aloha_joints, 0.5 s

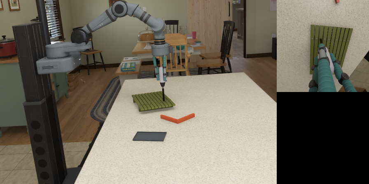R joints 0 5 53 75 -16 61 5, 672 -40 186, 0 0 -100, -45 -89 0, 33. Torso joints 834. Base. Camera 703 -1901 631, -9 96 -27, 99 7 -8
[-0.001, 0.092, 0.926, 1.301, -0.280, 1.067, 0.093, 0.26, 0.834, 0.000, 0.000, 0.000]

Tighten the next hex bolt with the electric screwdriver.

[-0.003, 0.092, 0.938, 1.299, -0.280, 1.057, 0.099, 0.00, 0.834, 0.000, 0.000, 0.000]
